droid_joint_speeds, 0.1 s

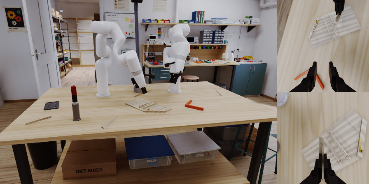R joints 66 2 -32 135 38 48 -78, 370 -30 884, -23 37 -90, 96 -4 -26, 3. L joints 14 -35 3 160 28 41 -80, 373 189 951, 19 -34 -92, -97 -23 -12, 30. Camera 1562 -283 1245, -94 17 -30, 17 98 0

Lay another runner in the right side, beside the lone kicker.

[0.19, -0.23, 0.25, 0.39, -1.07, -0.48, 0.06, 1.00, -0.60, -0.02, 0.00, 0.04, -0.05, 0.21, 0.76, 0.66]
